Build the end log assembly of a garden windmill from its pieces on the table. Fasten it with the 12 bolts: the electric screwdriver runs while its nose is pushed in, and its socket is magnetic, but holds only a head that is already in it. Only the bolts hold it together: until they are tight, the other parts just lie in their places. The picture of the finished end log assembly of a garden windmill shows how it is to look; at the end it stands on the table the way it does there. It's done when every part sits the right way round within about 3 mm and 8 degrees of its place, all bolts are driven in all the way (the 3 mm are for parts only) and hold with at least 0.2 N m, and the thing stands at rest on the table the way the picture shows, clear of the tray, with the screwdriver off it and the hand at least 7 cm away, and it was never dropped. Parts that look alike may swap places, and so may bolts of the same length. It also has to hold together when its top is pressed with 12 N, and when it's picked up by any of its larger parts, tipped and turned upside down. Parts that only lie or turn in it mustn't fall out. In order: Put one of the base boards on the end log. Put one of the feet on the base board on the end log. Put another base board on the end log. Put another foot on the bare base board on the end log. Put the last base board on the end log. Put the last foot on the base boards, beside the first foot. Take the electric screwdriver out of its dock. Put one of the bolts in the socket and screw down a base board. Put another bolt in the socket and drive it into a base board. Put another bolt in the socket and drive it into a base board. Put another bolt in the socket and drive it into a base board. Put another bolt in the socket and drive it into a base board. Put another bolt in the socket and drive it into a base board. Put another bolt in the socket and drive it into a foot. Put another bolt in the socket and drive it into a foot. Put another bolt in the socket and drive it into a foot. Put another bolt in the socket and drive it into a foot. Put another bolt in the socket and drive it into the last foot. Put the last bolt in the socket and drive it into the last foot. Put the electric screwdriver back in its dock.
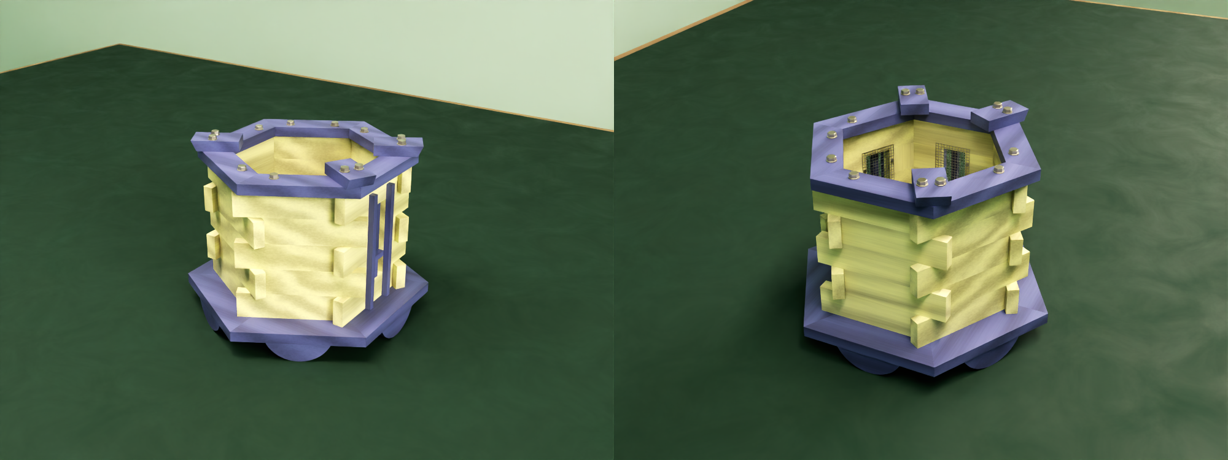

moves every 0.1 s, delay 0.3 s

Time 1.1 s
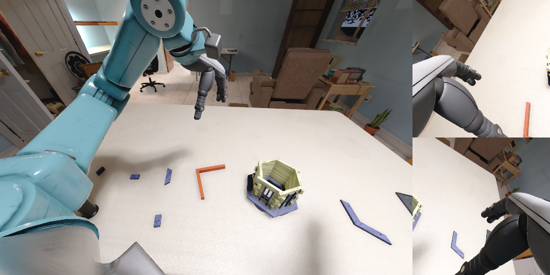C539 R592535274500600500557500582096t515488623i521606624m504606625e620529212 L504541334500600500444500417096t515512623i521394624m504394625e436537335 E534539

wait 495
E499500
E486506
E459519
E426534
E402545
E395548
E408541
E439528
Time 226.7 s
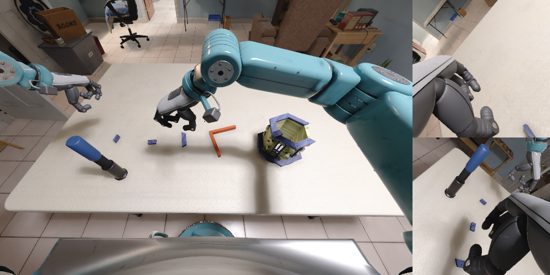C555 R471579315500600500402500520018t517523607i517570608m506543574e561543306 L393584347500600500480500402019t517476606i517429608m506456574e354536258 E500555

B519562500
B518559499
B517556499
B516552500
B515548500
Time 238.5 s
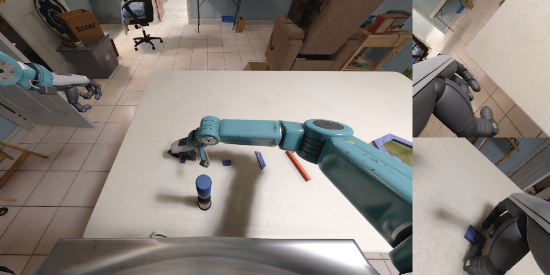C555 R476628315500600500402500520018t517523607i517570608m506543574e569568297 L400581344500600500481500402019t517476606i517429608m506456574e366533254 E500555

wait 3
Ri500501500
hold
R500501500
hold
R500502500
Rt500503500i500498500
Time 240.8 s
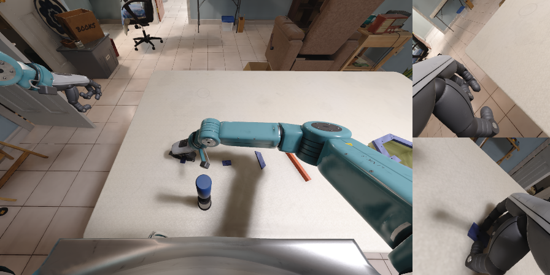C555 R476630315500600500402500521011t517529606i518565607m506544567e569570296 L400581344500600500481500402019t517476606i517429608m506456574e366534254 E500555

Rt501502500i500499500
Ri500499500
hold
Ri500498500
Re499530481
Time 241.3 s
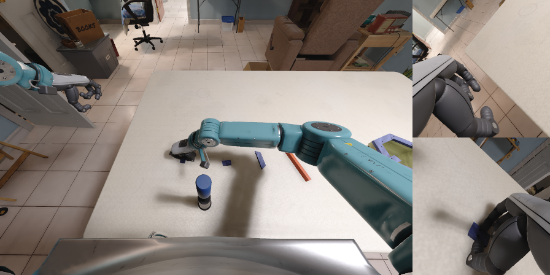C555 R476630315500600500402500521009t517531606i518564606m506544566e569570296 L400581344500600500481500402019t517476606i517429608m506456574e366534254 E500555

Rt500502499i500497500
Rt500503499m500500498
R501501500t500503499i500497499
Rm500500497
Rt500503499
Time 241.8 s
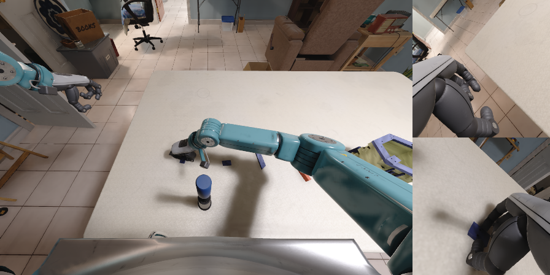C555 R476630315500600500402500521008t518531606i518563607m506544566e568577292 L400581344500600500481500402019t517476606i517429608m506456574e366534254 E500555

hold
Rm500501499
Ri500496499
hold
Re499506496
Ri501497499
R500501500m500499501
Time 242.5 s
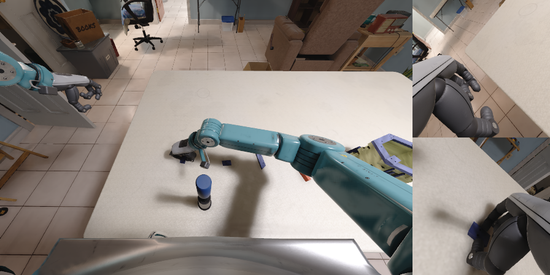C555 R476630315500600500402500520008t518532606i518563607m506545563e568577292 L400581344500600500481500402019t517476606i517429608m506456574e366534254 E500555

Ri500497500
Rt500502500m500499502
hold
hold
Rm500500501
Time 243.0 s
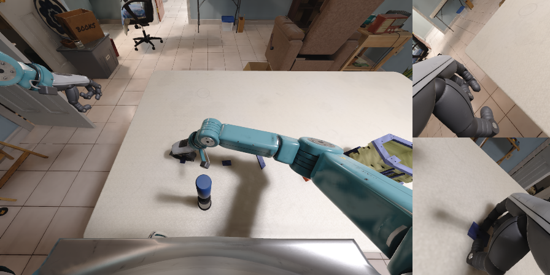C555 R476630315500600500402500520007t518532606i518563607m506544563e568578291 L400581344500600500481500402019t517476606i517429608m506456574e366534254 E500555

Ri500498499
Rm500500501
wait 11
Rm500500501
hold
hold
hold
hold
hold
hold
R500500500
R500497500
R501492500500501500500
R501485501
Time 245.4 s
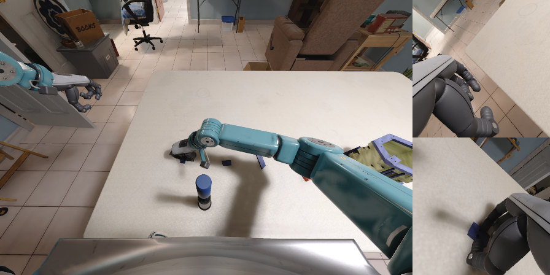C555 R476630315500600500402500520007t517531606i518563607m506544566e568578291 L400581344500600500481500402019t517476606i517429608m506456574e366534254 E500555

R504479504500503500500
R510474508500507500500
R519471511500511500500
R527469515500516500500
R532469518500520500500
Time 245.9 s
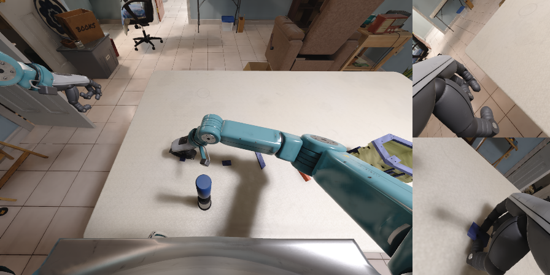C555 R477623316500600500403500524007t517531606i518563607m506544566e571576292 L400581344500600500481500402019t517476606i517429608m506456574e366534254 E500555

R534468522500522500500
R534467523499522500500
R533467524499522499500
R534469523500523499500
R536470522500523499500t499503499e518483501
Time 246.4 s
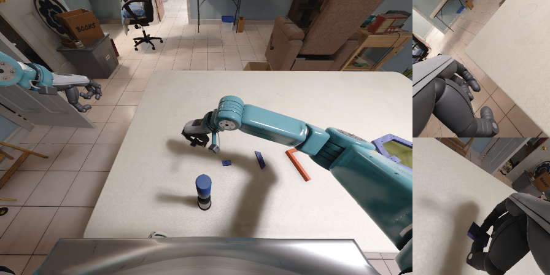C555 R491608324500600501414500551007t517531606i518563607m506544566e581571292 L400581344500600500481500402019t517476606i517429608m506456574e366534254 E500555

R539474520500522500500
R542480516500522500500
R545488511500523499500t500502499
R549494505500523499500
R553497502500522499500
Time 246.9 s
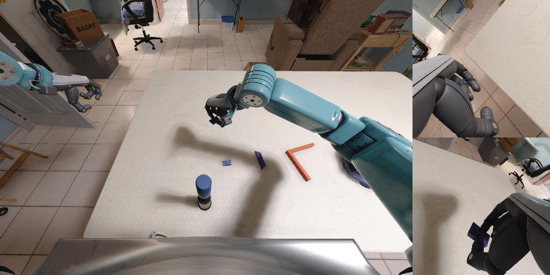C555 R510591336500600500442500581007t517532606i518563607m506544566e591563293 L400581344500600500481500402019t517476606i517429608m506456574e366534254 E500555

R554499501500522500500e530494480
R553500501500522500500
R552499501500523499500
R552498500499523499500t501502499
R553499500499522499500
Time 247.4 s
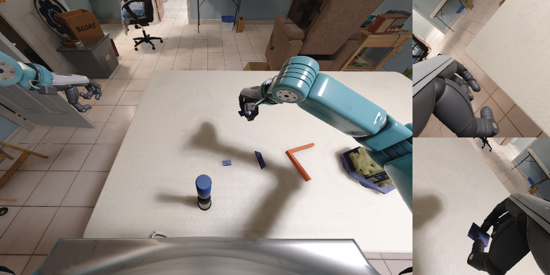C555 R539588339500600500484500599007t516531606i518563607m506544566e608560282 L400581344500600500481500402019t517476606i517429608m506456574e366534254 E500555

R554500500500522499500
R553500501500523500500e519489479
R553499501500523500500
R553500501500522499500
R553501501500522499500
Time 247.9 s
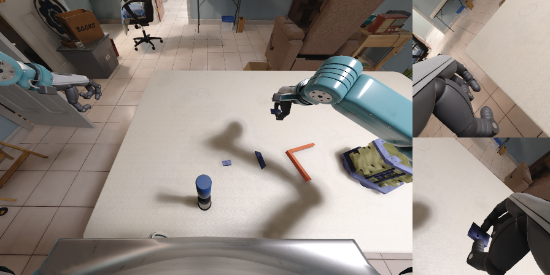C555 R568587338500600500526500597007t517532606i518563607m506544566e619556271 L400581344500600500481500402019t517476606i517429608m506456574e366533254 E500555

R554501501500523499500
R554500500500523499500
R553500500500522500500
R552499501500522500500
R551500500500523499500
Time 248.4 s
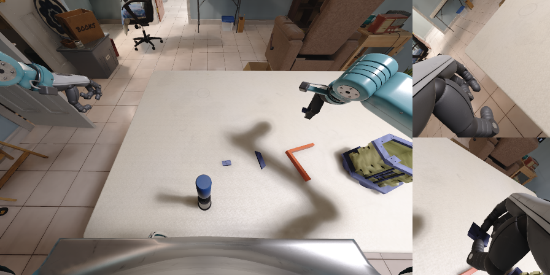C555 R596587339500600499563500578007t517532606i518563607m506544566e625552262 L400581344500600500481500402019t517476606i517429608m506456574e366534254 E500555

R550500496500523499500
R549501490500522499500e505492492
R548501483500522499500
R547500478500523500500
R546500475500523500500
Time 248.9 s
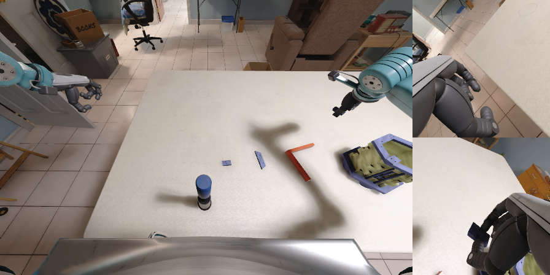C555 R623587338500600499589500545007t517532606i518563607m506544566e627549258 L400581345500600500481500402019t517476606i517429608m506456574e366533254 E500555

R546500475500522499500
R543501476500521499500
R538504478499519500500
R530508482499515500500i501497499
R521510487500511499500
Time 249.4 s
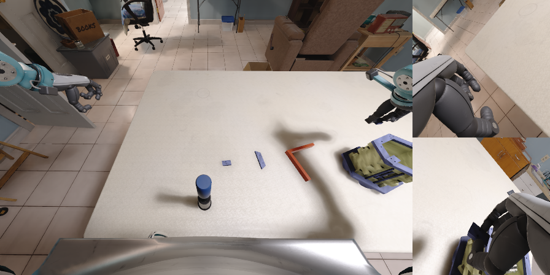C555 R646588327500600499600500510007t517532606i518563607m506544566e630546252 L400581345500600500481500402019t517476606i517429608m506456574e366534254 E500555

R512510492500506499500
R505509496
R501506498500501500500
R499503499
R499501500
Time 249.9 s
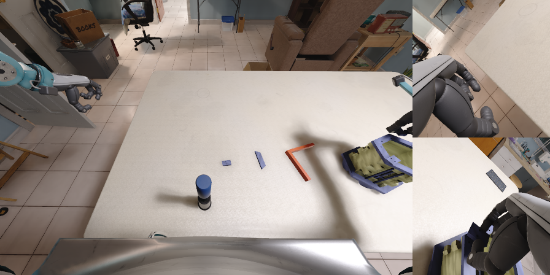C555 R660592318500600499599500485007t517531606i518563607m506544566e631545250 L400581345500600500481500402019t517476606i517429608m506456574e366534254 E500555

hold
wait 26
Rt501502500
hold
hold
R500502500500501499500
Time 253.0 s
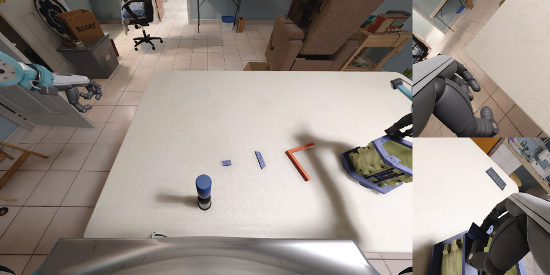C555 R660593318500600499599500484007t517531606i518563607m506544566e631545249 L400581345500600500481500402019t517476606i517429608m506456574e366534254 E500555

R499503499500502499500
R499504499501503499500
R499504499501503498500
R500504499
R500503499500502499500
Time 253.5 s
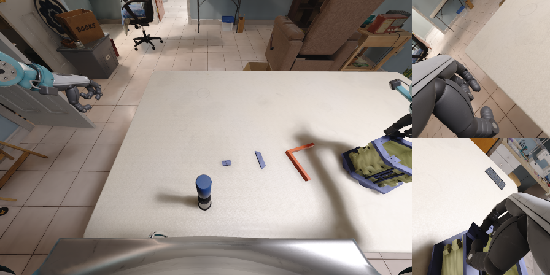C555 R660594318501600499598499482007t518531607i518562607m506544566e631546249 L400581345500600500481500402019t517476606i517429608m506456574e366534254 E500555

Rt500503499
hold
hold
hold
hold
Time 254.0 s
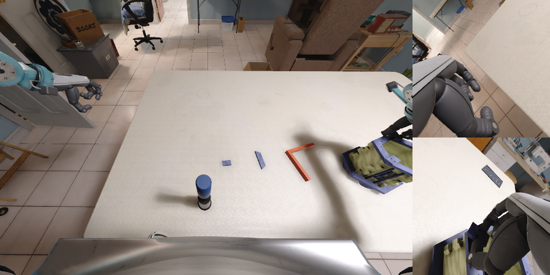C555 R660596317503600500598497479007t518531607i518562607m506544566e631547250 L400581345500600500481500402019t517476606i517429608m506456574e366534254 E500555

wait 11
Ri500498499
hold
hold
hold
hold
hold
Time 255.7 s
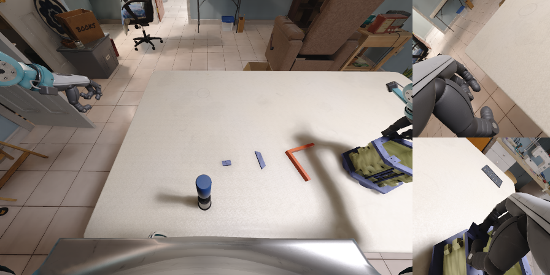C555 R660596317503600500598497479007t518531607i518563607m506544566e631547250 L400581345500600500481500402019t517476606i517429608m506456574e366534254 E500555

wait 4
R500500500500498500500
R500501499500497500500
hold
R500502500
hold
R500502500
R500502500
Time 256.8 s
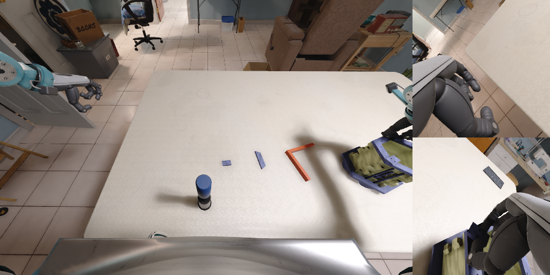C555 R660596317503600500598497481007t518531607i518563607m506544566e631546249 L400581345500600500481500402019t517476606i517429608m506456574e366534254 E500555

R499502500
hold
R500501500
hold
hold
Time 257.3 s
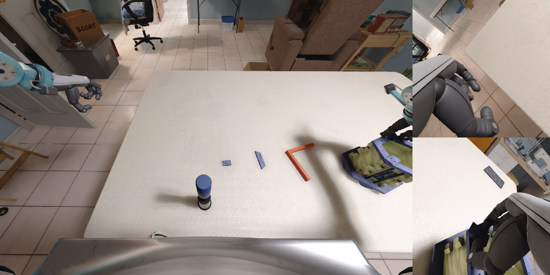C555 R660597317503600500598497481007t518532606i518563607m506544566e631546249 L400581345500600500481500402019t517476606i517429608m506456574e366534254 E500555

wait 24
Rt500502499i500498500
Rt500500499i500499501m500500502
Rt500498500i500501500m500499504
Rt500495501i500504500m500499505
hold
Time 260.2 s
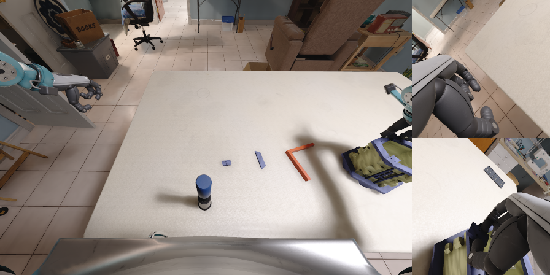C555 R660597317503600500598497481007t518532606i518563607m506544566e631546249 L400581345500600500481500402019t517476606i517429608m506456574e367534254 E500555

Rm500500503
hold
Rt499495501i499503500
Rt499495501m500500501
Rt499495500m500500501
Rt500496500m500500501
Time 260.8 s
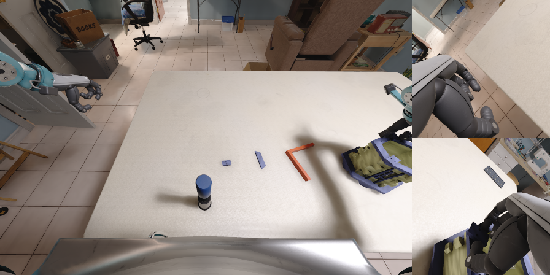C555 R660597317503600500598498481012t517528606i518567607m506543573e631546249 L400581345500600500481500402019t517476606i517429608m506456574e367534254 E500555

hold
Rt500498501
Ri500499500
Rt500502500i500497500m500500498
Ri500497499m500500497
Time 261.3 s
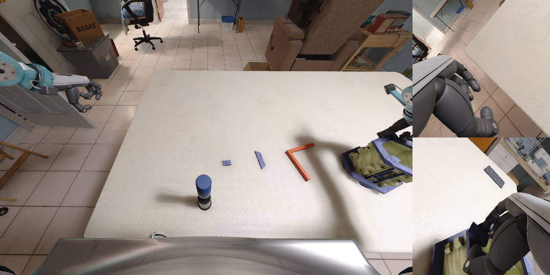C555 R660597317503600500598498481019t517522606i517570607m506543574e631546249 L400581345500600500481500402019t517476606i517429608m506456574e366534254 E500555

Rt500503499m500500497
Rt500501500i500502500m500500502
hold
Rt500500501
hold
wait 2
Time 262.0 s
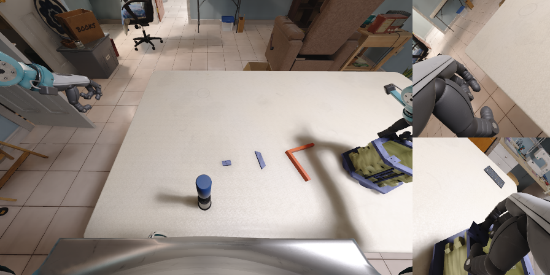C555 R660597317503600500598497481016t517525606i517569607m506543574e631546249 L400581345500600500481500402019t517476606i517429608m506456574e366534254 E500555

hold
Rt501499501
hold
hold
hold
hold
Rt500499500
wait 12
Rt499499501
hold
hold
hold
hold
hold
Rt500500501
Rt500501500
hold
hold
hold
hold
hold
Rt501500500
hold
hold
Rt500499500
hold
hold
hold
hold
hold
hold
hold
hold
hold
hold
Rt500500501
hold
hold
hold
hold
hold
hold
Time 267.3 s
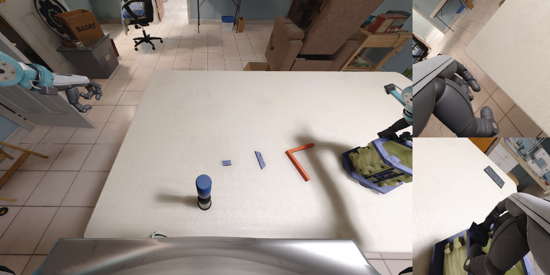C555 R660597317503600500598497481017t517524606i517569607m506543574e631546249 L400581345500600500481500402019t517476606i517429608m506456574e367534254 E500555

hold
hold
hold
Rt500500499
hold
hold
hold
Rt500500501i500500501
hold
hold
hold
Ri499501500
hold
hold
hold
hold
Rt500499500
hold
hold
Ri500499500
hold
hold
hold
hold
hold
hold
hold
Ri500501500
hold
hold
hold
hold
Rt500501500i500500501
hold
hold
hold
hold
Rt500499500
hold
hold
hold
Ri500500499
hold
hold
hold
hold
Ri500500501
Rt500500501
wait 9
Ri500500499
hold
R500499500
R500495500t500499500
R499490501500499500500i500500501
R498485502500498500500i500501501
R494484506500494500500
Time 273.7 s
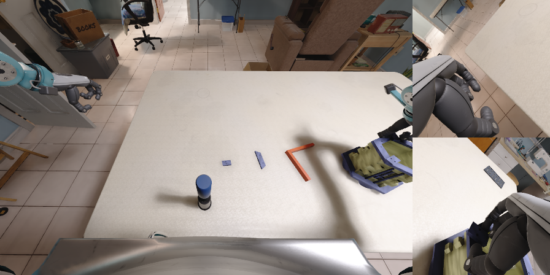C555 R660597317502600500598498481017t517524607i517569607m506543574e631546249 L400581345500600500481500402019t517476606i517429608m506456574e367534254 E500555

R489485511500489500500
R483489517500482500500
R477494523500476500500
R473498527500472500500
R472499530500470501500
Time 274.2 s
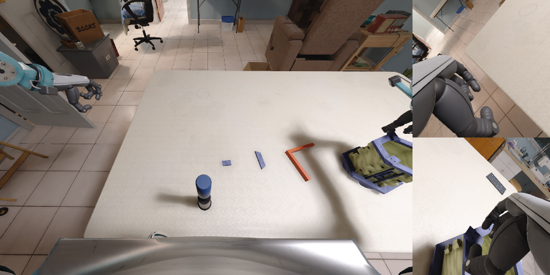C555 R656589321503600500600497493018t517524607i517570608m506543574e631545249 L400581345500600500481500402019t517476606i517429608m506456574e366534254 E500555

R471498528500470501500e499499504
R469498523500470501500
R465499516501469500500
R462500509501469500500
R460501504500469501500
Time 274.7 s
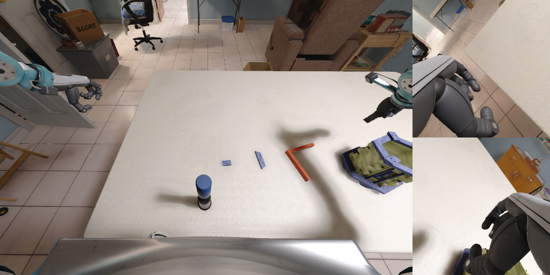C555 R642588335502600500590498544018t517524607i517570608m506543574e631545251 L400581345500600500481500402019t517476606i517429608m506456574e366534254 E500555

R458501501500470501500
R457501499500470501500
R457500498500469501500
R457500499500469501500
R458500499499470500500
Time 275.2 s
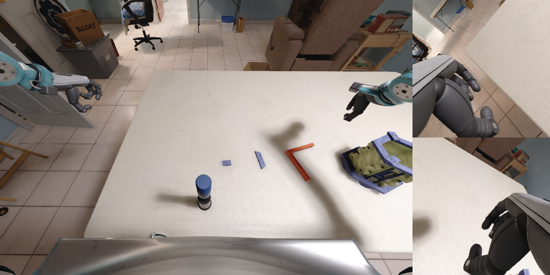C555 R621588339501600502552498586018t517524607i517570608m506543574e632543247 L400581345500600500481500402019t517476606i517429608m506456574e366534254 E500555

R459500498499470500500
R459500498500469501500
R459500497500469501500
R458501498500470501500
R460504496499470500500e494508515
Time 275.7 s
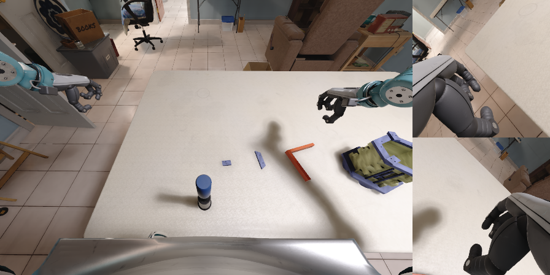C555 R598588338501600501498499600018t517524607i517570608m506543574e631545249 L400581345500600500481500402019t517476606i517429608m506456574e366534254 E500555

R464508493499469500500
R468514489500469500500
R472520485500470500500
R476525482500470500500
R478529480499469500500
